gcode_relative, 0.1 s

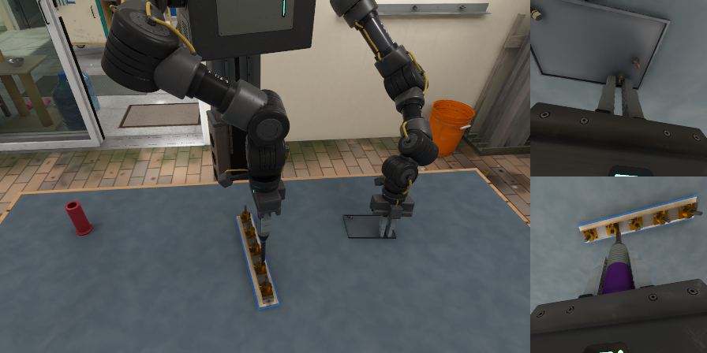R 512 -127 196, 0 -1 -100, -99 13 0, 31. L 535 268 17, 21 -9 -97, 42 91 0, 11. Camera 1005 -326 777, -71 29 -64, 37 93 1

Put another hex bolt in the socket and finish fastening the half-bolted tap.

T1 G91 G1 X0.1 Y-0.8 Z0.0 A0.0 B0.0 C0.0 S0.4
T2 G91 G1 X0.0 Y0.0 Z0.0 A0.0 B0.0 C0.0 S21.6
